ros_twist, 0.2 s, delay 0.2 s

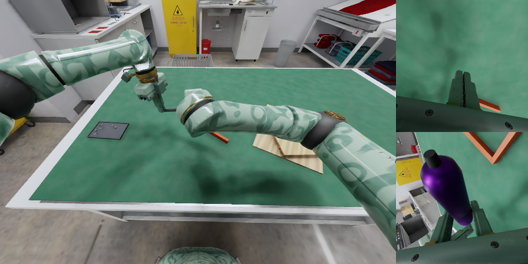R 570 20 159, 79 12 -60, -59 -9 -80, 31. L 626 146 114, -6 -14 -99, 91 -41 1, 1. Base. Head 0 50. Camera 214 0 456, 65 0 -76, 0 -100 0

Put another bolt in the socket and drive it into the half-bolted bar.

right_twist: {linear: {x: -0.005, y: -0.013, z: 0.010}, angular: {x: 0.00, y: 0.00, z: 0.00}}
right_gripper: {position: 0.000}
left_twist: {linear: {x: 0.000, y: 0.000, z: 0.000}, angular: {x: 0.00, y: 0.00, z: 0.00}}
left_gripper: {position: 0.000}
cmd_vel: {linear: {x: 0.000, y: 0.000}, angular: {z: 0.00}}
head: {pan: 0.00, tilt: 0.00}
